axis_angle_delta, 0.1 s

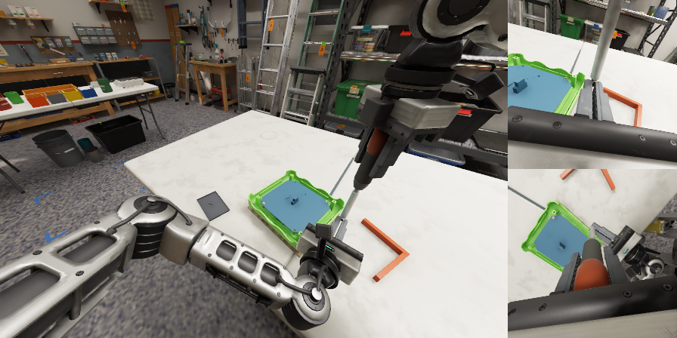R 351 -244 301, 0 0 -100, -100 0 0, 35. L 345 -242 127, 70 -70 -13, -71 -71 0, 3. Base. Head -6 38. Camera 126 -9 484, 78 -8 -62, -10 -99 0

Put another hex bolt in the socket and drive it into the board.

right position: 0.0 0.0 -0.5; gripper: 0.0
left position: 0.0 0.0 0.1; rotation: -0.73 -0.69 -0.04 0.3; gripper: 0.5
base: 0.0 0.0 0.0
head: -0.1 0.0
